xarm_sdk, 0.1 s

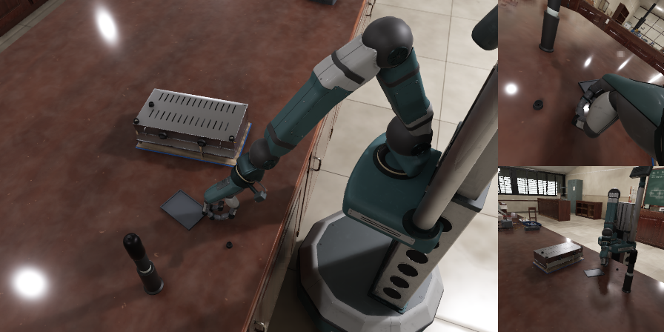R 391 407 14, -12 21 -97, 86 50 0, 0, tips 18 38 106, 20 51 108, 7 44 67. Base. Camera 13 847 944, 34 -53 -78, -84 -53 -1
arm.set_servo_cartesian([391.1, 407.5, 13.8, -179.8, -13.9, 120.2])
arm.set_gripper_position(0)
arm.move_thumb(17.6, 38.5, 106.1)
arm.move_index(19.5, 51.2, 107.9)
arm.move_middle(6.7, 44.3, 66.5)
base.move(0.0, 0.0, 0.0)

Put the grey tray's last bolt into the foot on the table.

arm.set_servo_cartesian([391.5, 408.3, 12.9, -180.5, -19.4, 114.4])
arm.move_thumb(17.7, 39.9, 105.4)
arm.move_index(19.5, 48.8, 106.2)
arm.move_middle(6.7, 43.9, 66.5)
base.move(0.1, 0.0, 0.0)
